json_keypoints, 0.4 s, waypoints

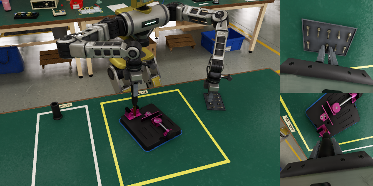R 376 -299 188, 0 0 -100, 92 -38 0, 34. L 495 123 20, 0 1 -100, 72 -69 -1, 12. Base. Camera 1108 -809 841, -64 48 -60, 60 80 0
{"right": {"points": [376.2, -298.9, 308.0, 350.6, -288.7, 188.0, 400.8, -309.3, 187.9]}, "left": {"points": [495.7, 121.9, 139.7, 506.8, 111.8, 19.6, 484.1, 133.7, 19.8]}, "base": [0.0, 0.0, 0.000]}

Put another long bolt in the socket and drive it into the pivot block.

{"right": {"points": [375.7, -299.4, 302.8, 355.0, -290.7, 182.9, 395.9, -307.5, 182.8]}, "left": {"points": [495.7, 121.4, 135.2, 507.1, 111.2, 15.1, 484.5, 133.1, 15.2]}}
